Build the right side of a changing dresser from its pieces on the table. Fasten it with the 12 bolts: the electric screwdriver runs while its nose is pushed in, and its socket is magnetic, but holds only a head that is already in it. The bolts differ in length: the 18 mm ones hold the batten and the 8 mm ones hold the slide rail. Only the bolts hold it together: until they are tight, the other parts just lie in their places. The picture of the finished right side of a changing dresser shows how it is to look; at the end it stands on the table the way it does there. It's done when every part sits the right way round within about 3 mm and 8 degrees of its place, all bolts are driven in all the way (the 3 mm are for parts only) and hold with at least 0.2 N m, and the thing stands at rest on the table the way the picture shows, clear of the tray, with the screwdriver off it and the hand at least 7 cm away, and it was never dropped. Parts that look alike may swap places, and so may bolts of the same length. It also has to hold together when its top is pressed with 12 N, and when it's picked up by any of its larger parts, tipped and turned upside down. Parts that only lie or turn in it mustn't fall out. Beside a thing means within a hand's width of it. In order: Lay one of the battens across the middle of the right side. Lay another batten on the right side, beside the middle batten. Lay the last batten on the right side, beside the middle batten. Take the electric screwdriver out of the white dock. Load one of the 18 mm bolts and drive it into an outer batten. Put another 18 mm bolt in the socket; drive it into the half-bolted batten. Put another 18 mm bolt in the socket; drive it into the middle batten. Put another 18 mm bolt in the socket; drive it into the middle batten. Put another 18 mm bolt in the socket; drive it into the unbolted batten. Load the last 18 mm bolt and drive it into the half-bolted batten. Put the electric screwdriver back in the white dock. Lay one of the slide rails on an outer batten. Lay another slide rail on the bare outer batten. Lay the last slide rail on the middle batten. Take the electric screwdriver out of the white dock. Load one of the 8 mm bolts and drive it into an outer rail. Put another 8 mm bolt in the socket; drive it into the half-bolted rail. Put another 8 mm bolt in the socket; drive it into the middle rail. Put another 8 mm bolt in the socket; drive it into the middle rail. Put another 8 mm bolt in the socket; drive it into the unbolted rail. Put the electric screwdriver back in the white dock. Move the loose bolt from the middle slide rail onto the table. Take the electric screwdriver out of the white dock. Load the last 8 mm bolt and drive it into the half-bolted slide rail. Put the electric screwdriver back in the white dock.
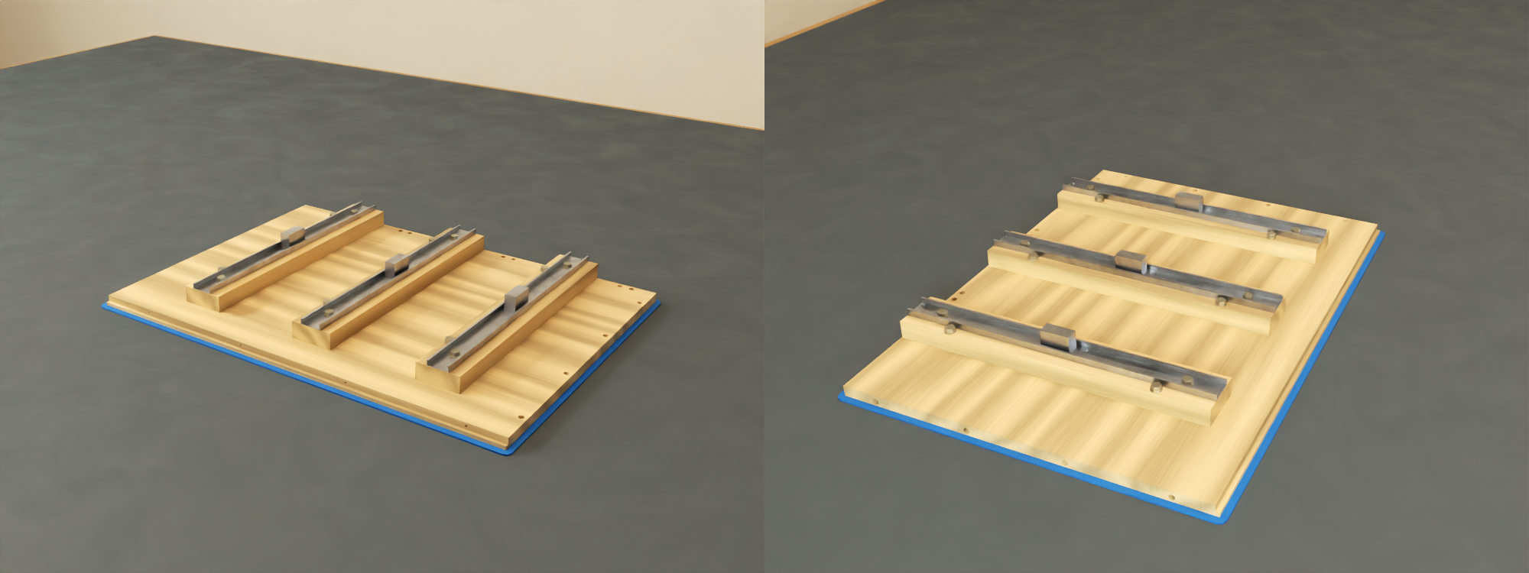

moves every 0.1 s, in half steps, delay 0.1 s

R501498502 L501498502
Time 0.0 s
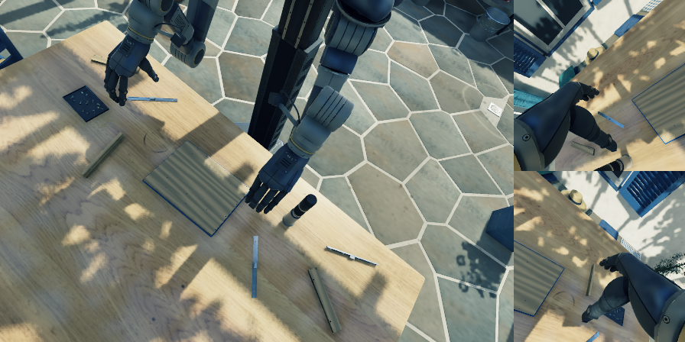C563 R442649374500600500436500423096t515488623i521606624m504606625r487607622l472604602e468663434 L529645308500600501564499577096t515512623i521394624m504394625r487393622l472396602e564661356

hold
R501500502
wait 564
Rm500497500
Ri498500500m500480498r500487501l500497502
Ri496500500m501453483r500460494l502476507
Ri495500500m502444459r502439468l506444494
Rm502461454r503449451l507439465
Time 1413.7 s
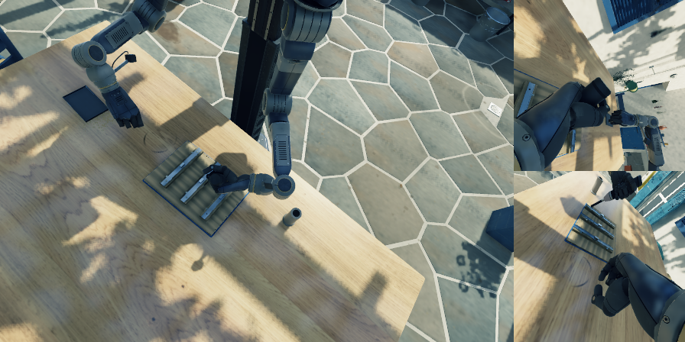C563 R426703383499600500567500426001t518535606i518560608m506544574r490541566l478540559e431663471 L491676334427487567567466566000t536437603i520464571m506466570r491470566l479471564e545671396

L515440505490486502500
L529432515481476507500
L543428525472466510500
L556430531465458510500m500490489
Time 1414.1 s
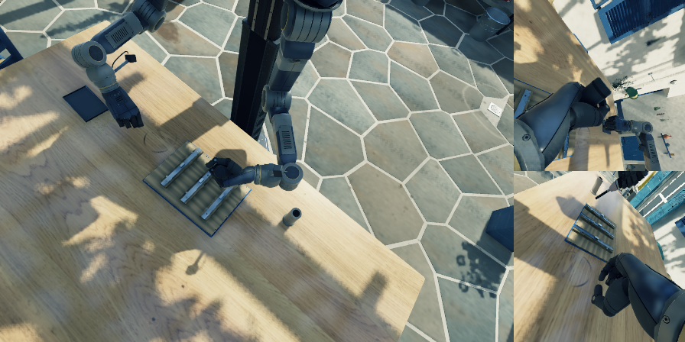C563 R426703383499600500567500426001t518535606i518560608m506544574r490541566l478540559e431663471 L494664335421490560560472575000t536437603i520464571m506466570r491470566l479471564e545671402

L561434533464456511500
L559446534464458513500
L556462531466460512500
L542478523476470509500e465478549
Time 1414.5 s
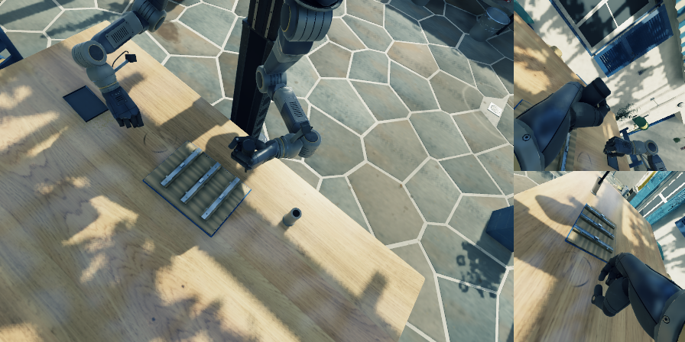C563 R426703383499600500567500426001t518535606i518560608m506544574r490541566l478540559e431663471 L505652340407495536536496593000t536437603i520464571m506466570r491470566l479471564e539668421

L527490516485482505500i502492485
L513498508492492503500
hold
hold
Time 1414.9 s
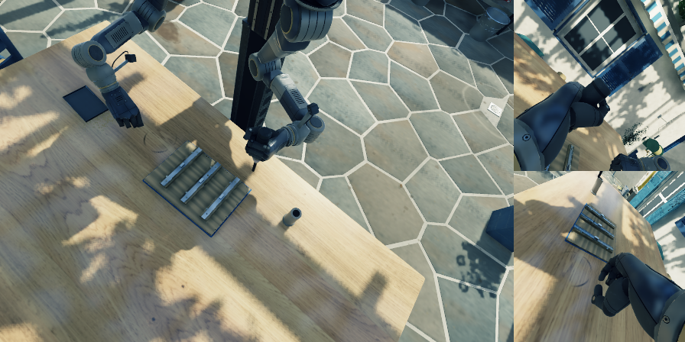C563 R426703383499600500567500426001t518535606i518560608m506544574r490541566l478540559e431663471 L513648344402493517516513598000t536437603i520464571m506466570r491470566l479471564e534664429

hold
hold
hold
B500507500
B500519500
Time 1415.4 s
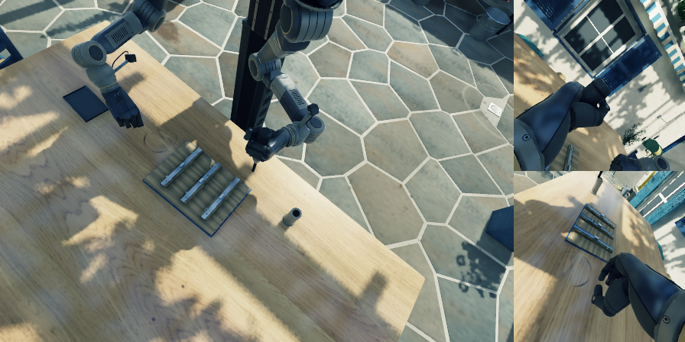C563 R426703383499600500567500426001t518535606i518560608m506544574r490541566l478540559e431663471 L513648343402493517516513598000t536437603i520464571m506466570r491470566l479471564e534664429

B500533500
Li501492485 B500544500
B500553500
B500558500
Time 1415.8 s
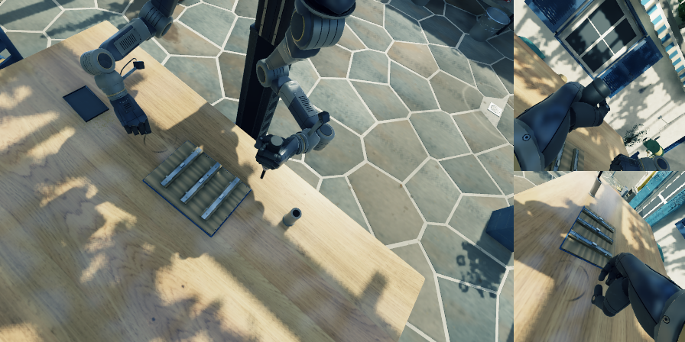C563 R436703375500600500567500426001t518535606i518560608m506544574r490541566l478540559e441663463 L522648336402493517516513598000t536437603i520464571m506466570r491470566l479471564e544664420

B500558500
B500554499
B500547499
B500537500
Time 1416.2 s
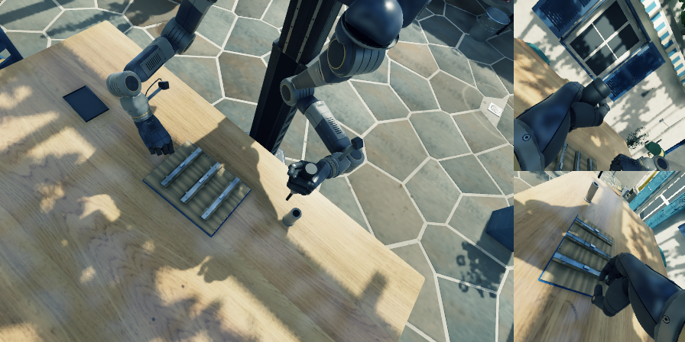C563 R456703358499600500567501426001t518535606i518560608m506544574r490541566l478540559e460663447 L543648318402493518516513598000t536437603i520464571m506466570r491470566l479471564e563664405

Lm499491488l500488482 B500524500
B500510500
hold
hold
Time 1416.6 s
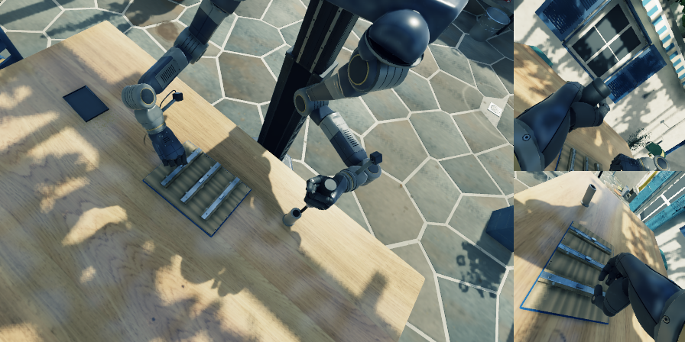C563 R465703351499600500567501426001t518535606i518560608m506544574r490541566l478540559e469663440 L552648311402493518517513598000t536437603i520464571m505466570r491470566l479471564e572664397

L499496504
hold
Lm500491488
hold
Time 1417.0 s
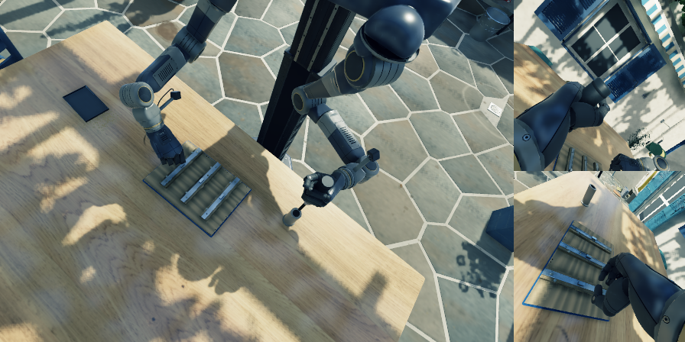C563 R464703352500600500567500426001t518535606i518560608m506544574r490541566l478540559e469663440 L550648312402493518517513598000t536437603i520464571m505466570r491470566l479471564e572664398

hold
hold
Ll499488483
hold
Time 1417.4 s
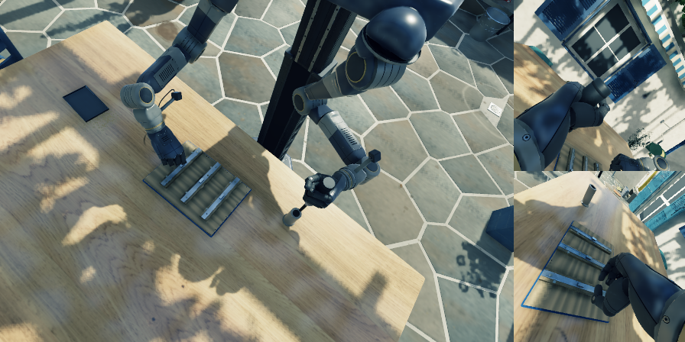C563 R464703352499600500567500426001t518535606i518560608m506544574r490541566l478540559e469663440 L551648312402493518517513598000t536437603i520464571m505466570r491470566l479471564e572664397

hold
hold
hold
Lm500490489
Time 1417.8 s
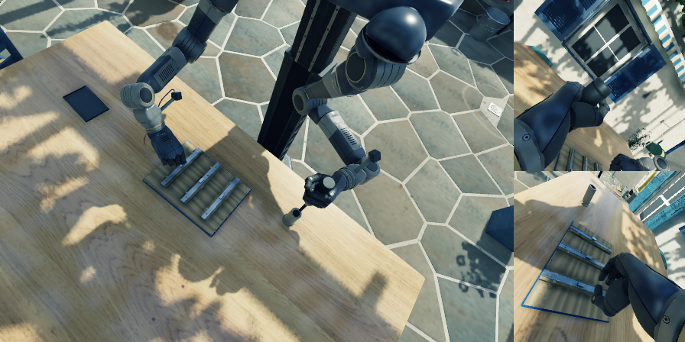C563 R464703352499600500567500426001t518535606i518560608m506544574r490541566l478540559e469663440 L551648312402493518517513598000t536437603i520464571m505466570r491470566l479471564e572664397

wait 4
L501500502
L501506502r498487491
L501514504
L501526504
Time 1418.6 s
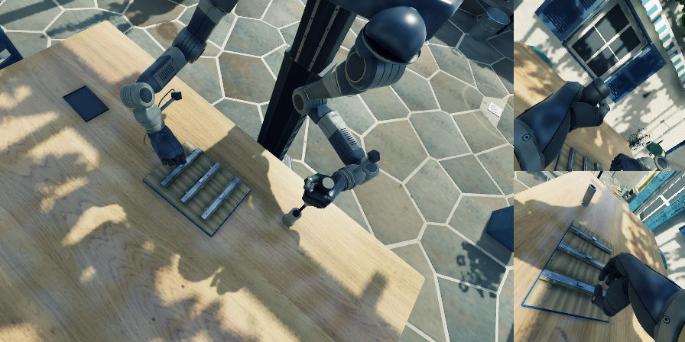C563 R464703352499600500567500426001t518535606i518560608m506544574r490541566l478540559e469663440 L551649312402493518517513598000t536437603i520464571m505466570r491470565l479471564e572664397

L503538503
L503548503
L501554502
L501556502
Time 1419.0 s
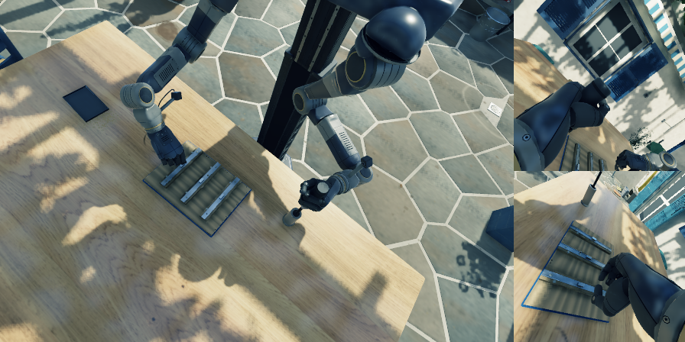C563 R464703352499600500567500426001t518535606i518560608m506544574r490541566l478540559e469663440 L551659312402493517516513598000t536437603i520464571m505466570r491470565l479471564e572664398

L501556502
L501552502
L501546502i501492486
L501536502r499487492
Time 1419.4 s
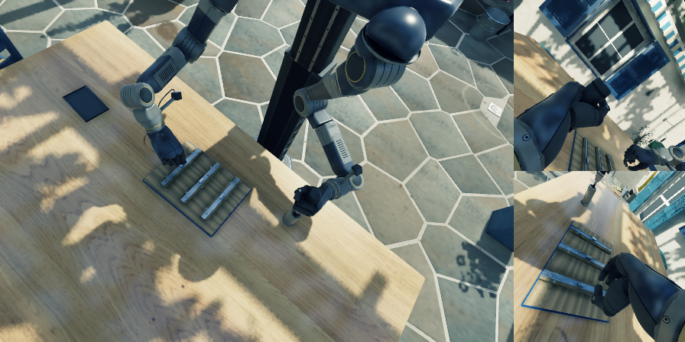C563 R464703352499600500567500426001t518535606i518560608m506544574r490541566l478540559e469663440 L551671312402493518517513598000t536437603i520464571m505466570r491470565l479471564e573665396

L501528502
L501522502l499489483
L501516502m500491488
L503510501r498487492
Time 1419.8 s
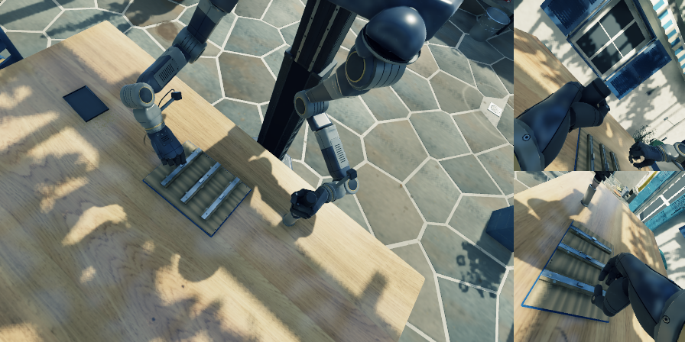C563 R464703352499600500567500426001t518535606i518560608m506544574r490541566l478540559e469663440 L551678312402493518517513598000t536437603i520464571m505466570r491470565l479471564e573665395

L501506502
L501504502
hold
hold
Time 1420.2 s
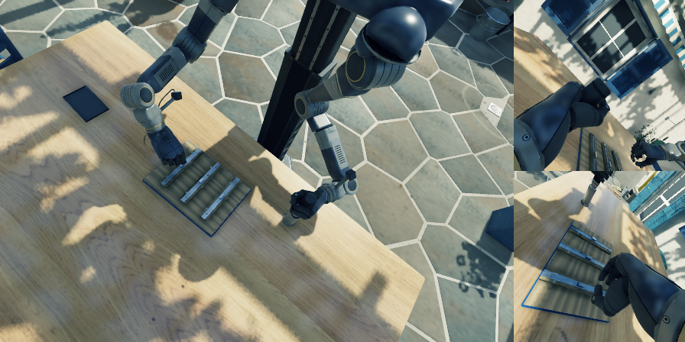C563 R464703352499600500567500426001t518535606i518560608m506544574r490541566l478540559e469663440 L551679312402493517517513598000t536437603i520464571m505466570r491470566l478471564e574665394

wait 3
L501500502501500502500i501496495m500496496r499495495l500495494
Lt499504506i501500505m500497500r499495496
Lt498522517i501494532m500494517r499496508l501497499
Lt490546523i502467552m499468545r498483538l500496516
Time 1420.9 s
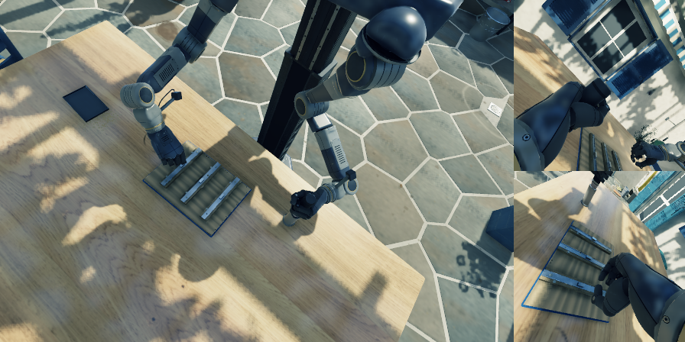C563 R464703352499600500567500426001t518535606i518560608m506544574r490541566l478540559e469663440 L551680312402493517516513598000t536437604i520464573m505466572r491470567l477470566e574666394

Lt484559516i503434545m499438550r496447554l496471539
Lt487551505i501441522r497434545l492437536
Lt488533497i499465501m499458509r499441517l494437519
Lt492516496i498490498m500481500l498459499
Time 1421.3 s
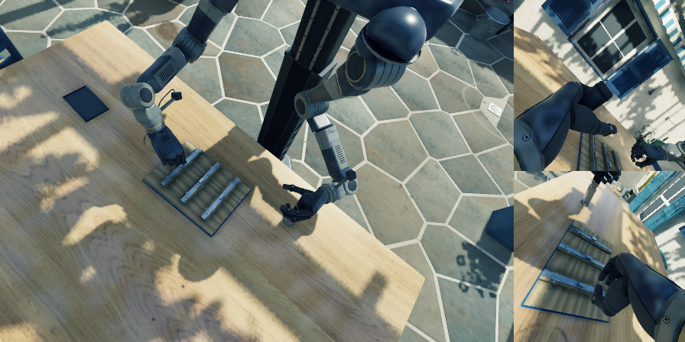C563 R464703352499600500567500426001t518535606i518560608m506544574r490541566l478540559e469663440 L551680312402493517516513598071t523496627i522407627m504413625r487425622l474442606e574666394

Li499494498r500487497l502482493
Lt498503499l502492496
Rt500498502i500502503 Ll501495497
Rt500491510i498511512
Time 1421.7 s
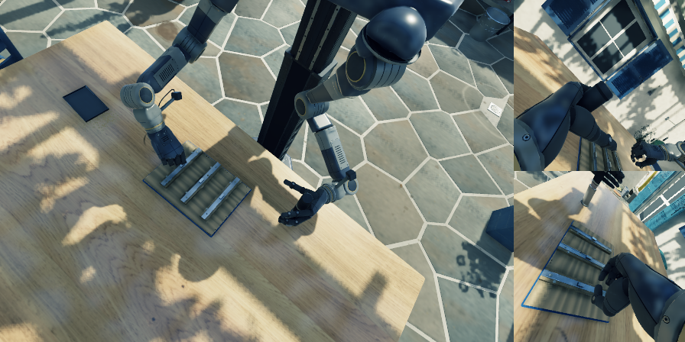C563 R464703352499600500567500426001t518535606i518560608m506544574r490541566l478540559e469663440 L551680312402493517516513598096t515511623i521397625m504394625r488395622l471400604e574666394

Rt500474517i496529517
Rt499461515i497539512 Ll500498499
Rt500464507i500533503
Rt498478500i501517498
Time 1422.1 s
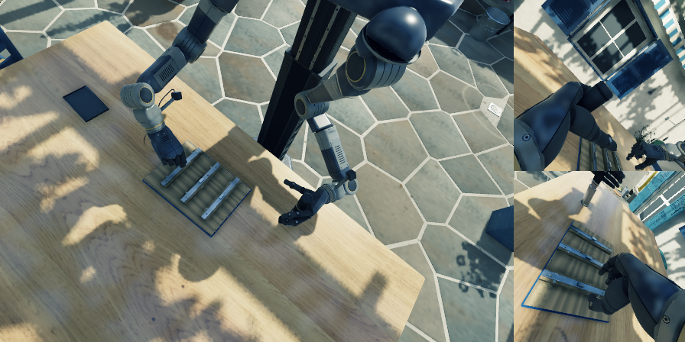C563 R464703352499600500567500426040t518511624i514589626m506544574r490541566l478540559e469663440 L551680312402493517516513598096t515512623i521394624m504394625r487393621l472397603e574666394

Rt498491498
Rt498497499
hold
hold
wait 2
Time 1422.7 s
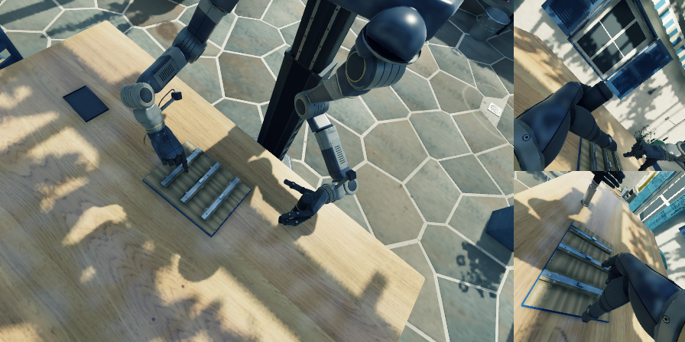C563 R464703352499600500567500426072t515488623i515605624m506544574r490541566l478540559e469663440 L551680312402493517516513598096t515512623i521394624m504394625r487393621l472396602e574666394

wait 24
R502498499t500505501i500495501
R500496489500506500500t500512501i500489501 L503500501
R499496473500514500500i500488501 L509500501
R501494451500528500500t500513500i500487500 L523502498
R504490435500540500500t500512500i500487500 L537502495
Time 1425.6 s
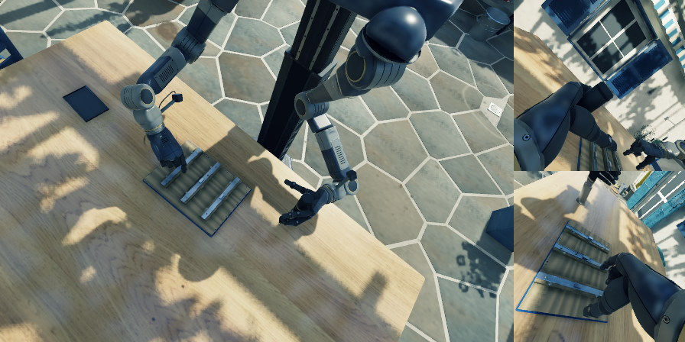C563 R464702348499600500563500423056t515498624i515595625m506544574r490541566l478540559e468663438 L552680312402493518517513598096t515512623i521394624m504394625r487393621l472396602e574666394

R512490428498552501500t500513500i500487500 L549502493
R519492429498560501500t500513500i500487500 L561504491
R530496440498562501500t500511500i500488500 L569504490
R538500452498564501500t500510500i500488500 L569504490
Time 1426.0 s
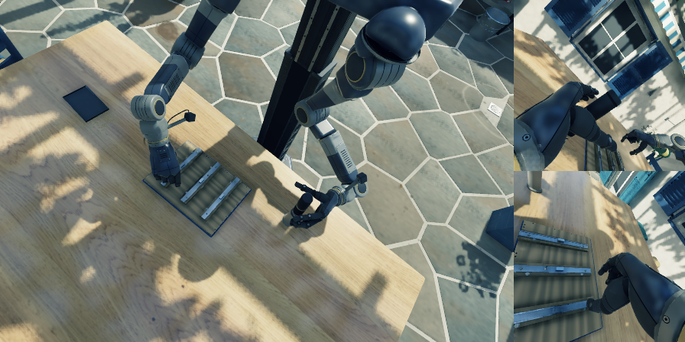C563 R466701333500600501531501405033t515513624i515579625m506544574r490541566l478540559e469663431 L562680310402493517516513598096t515512623i521394624m504394625r487393621l472396602e575668387

R547506470498564501500t500509500i500489500 L564502490
R552510490499564503500t500509500i500489500 L556502490
R554512514499564503500t500510500i500495500 L538500495
R555512533498562501500t500510500i500495500 L523500498
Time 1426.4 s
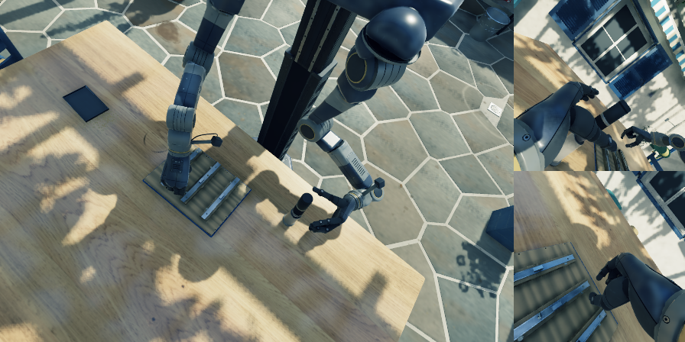C563 R475702326500600501483501401015t515525624i516565625m506544574r490541566l478540559e479667428 L576681308402493517516513598096t515512623i521394624m504394625r487393621l472396602e578671375

R549512554496556495500t500504499i500494499 L511500500
R543514567494546489500t501516494i503480493m500500498r500500498l501500498
R536516570490528484500t503527488i506470486m500500497r500500497
R527518563488514483500t503525489r500500497l501500497
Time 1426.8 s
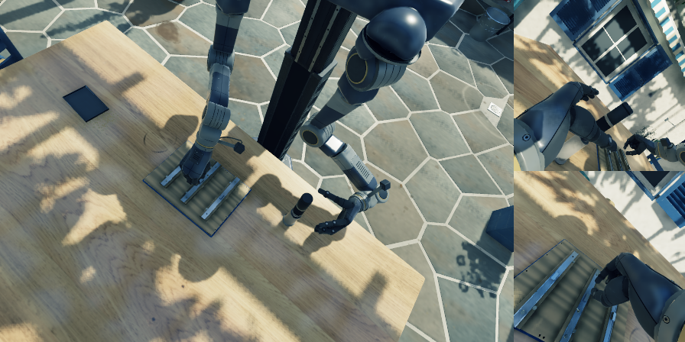C563 R487705336504600497444500417000t515535623i516555624m506544573r490541566l478540559e499671437 L580682307402493517516513598096t515512623i521394624m504394625r487393621l472396602e579671372

R514524546491504488500t502519492i503483491m500500497r500500497
R507530525495500493500t503517493i503486493m500500497r500500497l500500498
R502524510t502514495i502489495m500500497r500500497l500500498e527492505
R499516503t500494503i498510504m500499504r500500504l500499503
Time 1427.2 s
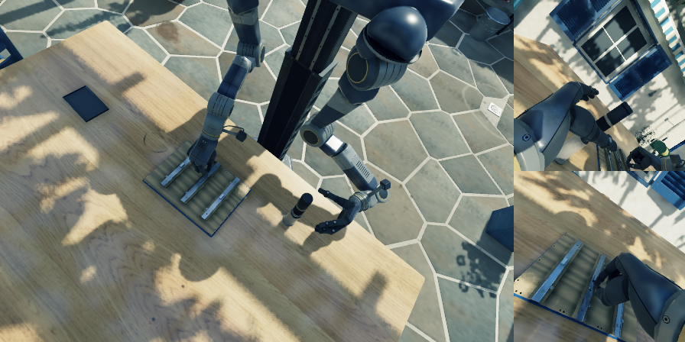C563 R491711346513599490439500420000t515540622i518549622m506544569r490541562l479540556e522668447 L580681307402493517516513598096t515512623i521394624m504394625r487393621l472396602e579671372

Ri498510503m500498504l500499503
R501500502m500499504
Rm500501502r500500502l500500502
hold
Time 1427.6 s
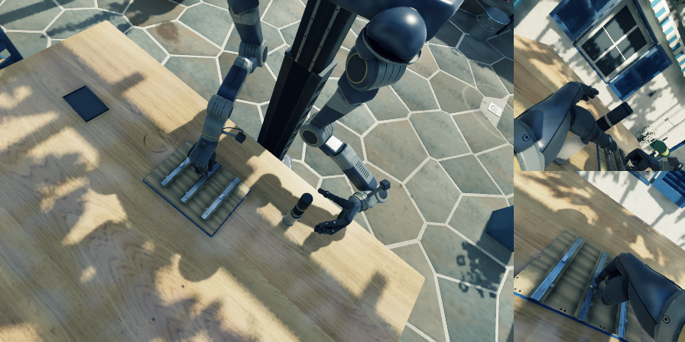C563 R491713346514599490439500420000t515535624i516558625m506542573r490540565l479539558e524667447 L579682307402493517516513598096t515512623i521394624m504394625r487393621l472396602e579671372

hold
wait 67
R501502502500502500500
R501506502500504500500
R499510503500508500500
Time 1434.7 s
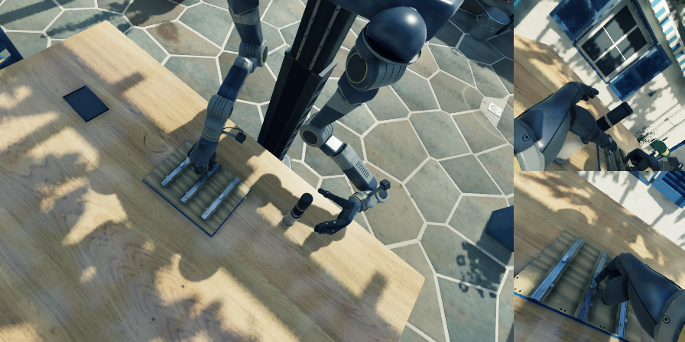C563 R491713346514599490439500421002t515534624i516559625m506544574r490540566l479539560e524667447 L579682307402493517516513598096t515512623i521394624m504394625r487393621l472396602e579671372

R499514503500510500500
R501514502500508500500
R501508502
R501506502
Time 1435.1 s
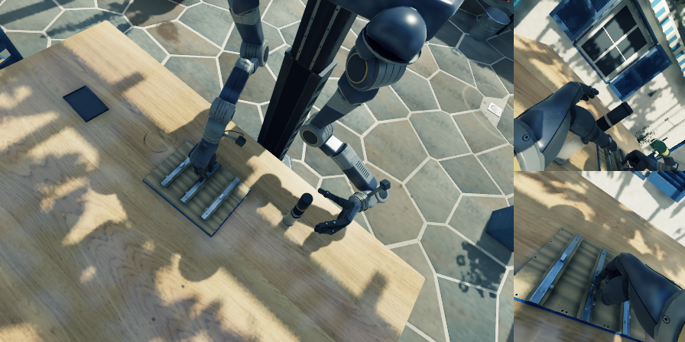C563 R491716346513599489434500425002t515534624i516559625m506544574r490540566l479539560e525667447 L579682307402493517516513598096t515512623i521394624m504394625r487393621l472396602e579671372

R501508502
R499506503
R499504503
hold
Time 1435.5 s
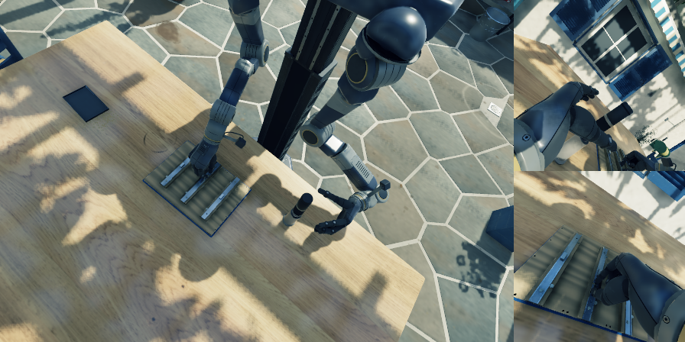C563 R491717346513599489434500425002t515534624i516559625m506544574r490540566l479539560e525667447 L579682307402493517516513598096t515512623i521394624m504394625r487393621l472396602e579671372

hold
R501500502
hold
hold
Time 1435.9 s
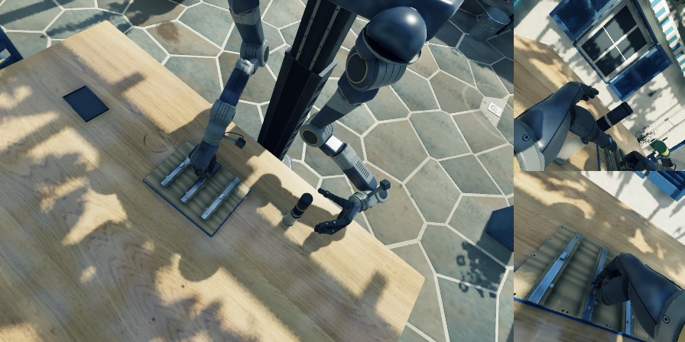C563 R491718346513599489434500425002t515534624i516559625m506544574r490540566l479539560e525667447 L579681307402493517516513598096t515512623i521394624m504394625r487393621l472396602e579671372

hold
hold
hold
hold
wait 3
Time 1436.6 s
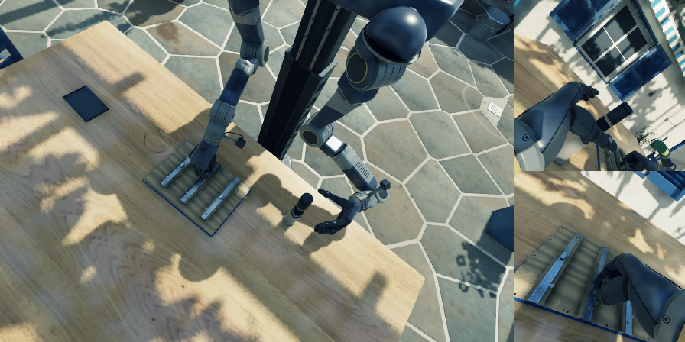C563 R491718346513599489434500425002t515535624i516559625m506544574r490540566l479539560e525667447 L579682307402493517516513598096t515512623i521394624m504394625r487393621l472396602e579671372

hold
hold
hold
Rt501499500
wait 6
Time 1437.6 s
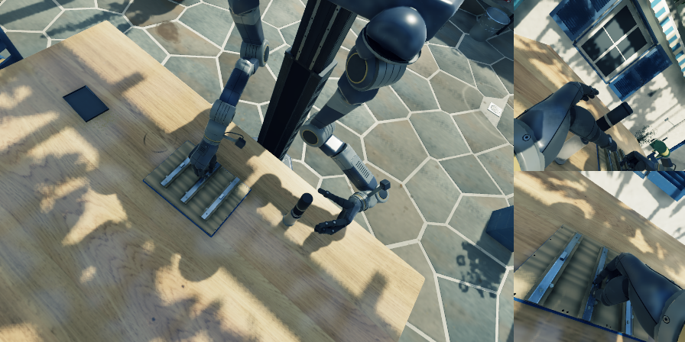C563 R491718346513599489434500425002t515534624i516559625m506544574r490540566l479539560e525667447 L579681307402493517516513598096t515512623i521394624m504394625r487393621l472396602e579671372

hold
hold
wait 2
Rt499500500
hold
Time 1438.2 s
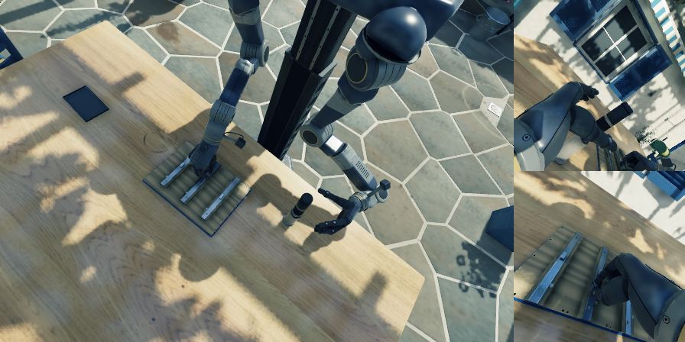C563 R491718346513599489434500425002t515534624i516559625m506544574r490540566l479539560e525667447 L579681307402493517516513598096t515512623i521394624m504394625r487393621l472396602e579671372

hold
hold
hold
hold
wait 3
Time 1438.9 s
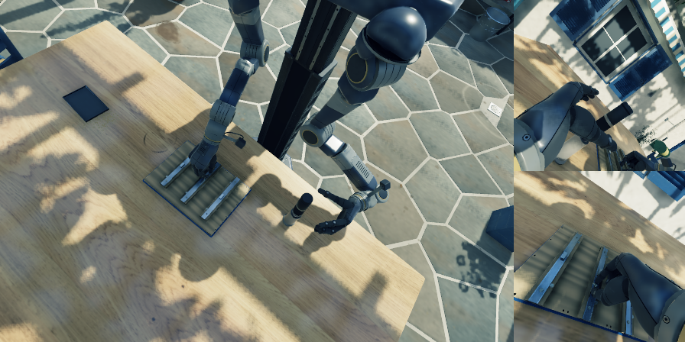C563 R491718346513599489434500425002t515534624i516559625m506544574r490540566l479539560e525667447 L579682307402493517516513598096t515512623i521394624m504394625r487393621l472396602e579671372

Rt501500500
hold
hold
hold
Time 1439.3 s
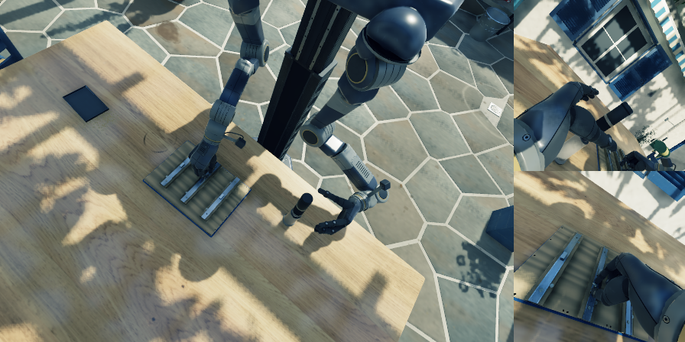C563 R491718346513599489434500425002t515534624i516559625m506544574r490540566l479539560e525667447 L579681307402493517516513598096t515512623i521394624m504394625r487393621l472396602e579671372

hold
hold
Rt499500500
hold
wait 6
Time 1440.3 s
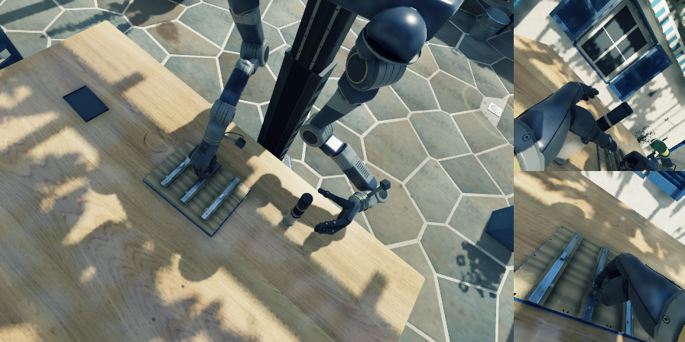C563 R491718346513599489434500425002t515534624i516559625m506544574r490540566l479539560e525667447 L579682307402493517516513598096t515512623i521394624m504394625r487393621l472396602e579671372

hold
hold
Rt500500501
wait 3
Rt500499500
hold
Rt500499499
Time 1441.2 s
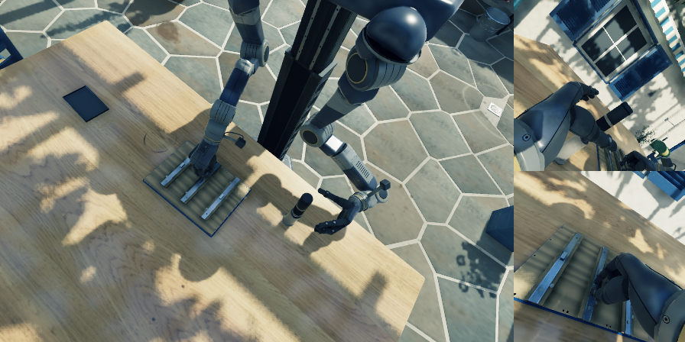C563 R491718346513599489434500425002t515535625i516559625m506544574r490540566l479539560e525667447 L579682307402493517516513598096t515512623i521394624m504394625r487393621l472396602e579671372

hold
hold
hold
hold
hold
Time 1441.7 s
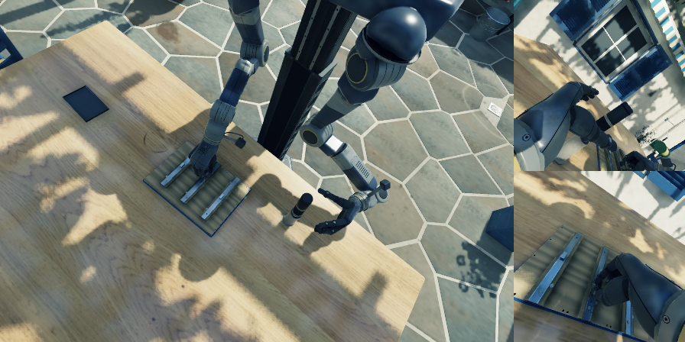C563 R491718346513599489434500425002t515534624i516559625m506544574r490540566l479539560e525667447 L579682307402493517516513598096t515512623i521394624m504394625r487393621l472396602e579671372

Rt500504500i500496500
hold
Ri501495500
Rt500504500i501495500
Ri501495500
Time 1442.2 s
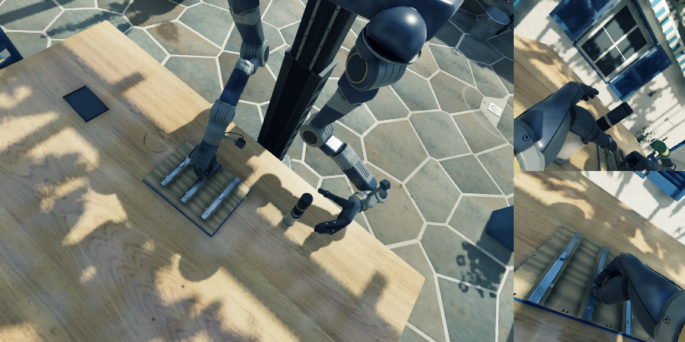C563 R491718346513599489434500425000t515538624i516556626m506544574r490540566l479539560e525667447 L579681307402493517516513598096t515512623i521394624m504394625r487393621l472396602e579671372

Rt501500500i500498499
Rt501503499i501495498m500500498r500500498l500501498
Rm500500497r500500497l501500497
Rt500509498i500496499m500500497l501500497
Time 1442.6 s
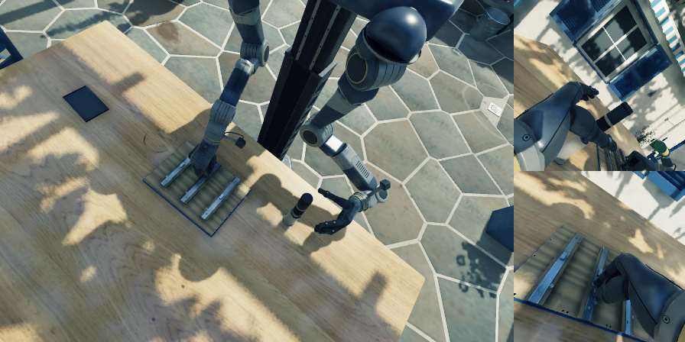C563 R491718346513599489434500425000t515537625i517551625m506544574r490540566l479539559e525667447 L579681307402493517516513598096t515512623i521394624m504394625r487393621l472396602e579671372

Rt500508498m500500497r500500497l500500498
Rm500500497r500500497l500501498
R498500501m500500497
R498498501t501505499i501496499r500501498l500501498
